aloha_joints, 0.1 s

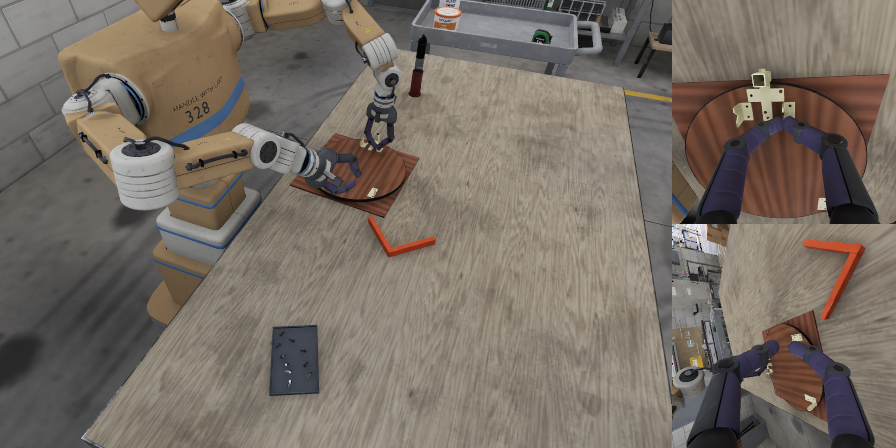R joints 104 34 -105 107 -29 -10 -79, 511 -48 166, 46 64 -61, -30 -54 -79, 10, tips 0 -14 146, 0 13 146. L joints 109 21 -127 73 -65 25 -43, 477 277 41, -4 0 -100, 100 -9 -4, 0, tips 0 6 145, 0 -6 145. Torso joints 400. Base. Camera 760 -808 824, -25 65 -71, 93 37 1
[1.905, 0.365, -2.222, 1.277, -1.137, 0.435, -0.751, 0.00, 0.000, 0.006, 0.145, 0.000, -0.006, 0.145, 1.816, 0.602, -1.839, 1.863, -0.508, -0.178, -1.374, 0.08, 0.000, -0.014, 0.146, 0.000, 0.013, 0.146, 0.400, 0.000, 0.000, 0.000]

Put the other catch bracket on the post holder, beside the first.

[1.905, 0.365, -2.222, 1.277, -1.137, 0.434, -0.751, 0.11, 0.000, 0.016, 0.146, 0.000, -0.015, 0.146, 1.816, 0.602, -1.839, 1.865, -0.507, -0.180, -1.374, 0.08, 0.000, -0.014, 0.146, 0.000, 0.013, 0.146, 0.400, 0.000, 0.000, 0.000]
